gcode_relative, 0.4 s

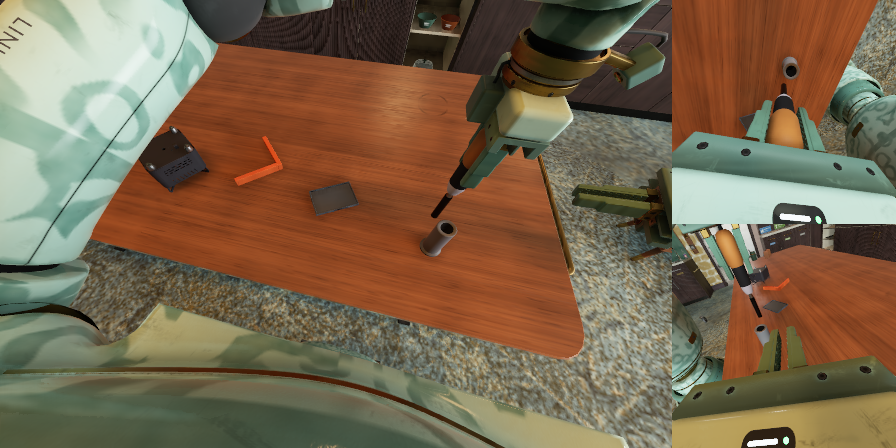R 486 -316 193, 22 94 -27, 97 -22 1, 10. L 450 -116 241, 0 0 -100, -100 0 0, 34. Base. Head 14 60. Camera 181 15 481, 48 12 -87, 24 -97 0

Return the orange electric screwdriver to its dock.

T2 G91 G1 X-9.2 Y-29.0 Z-0.3 A0.0 B0.0 C0.0 S0.4
